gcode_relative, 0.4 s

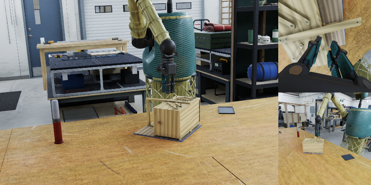R 756 -87 218, 1 -1 -100, -88 -48 0, 27. Base. Camera 2573 -239 626, -97 0 -22, 1 100 -5

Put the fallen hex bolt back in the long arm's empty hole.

G91 G1 X-3.0 Y7.0 Z-10.6 A0.0 B0.1 C9.6 S27.1
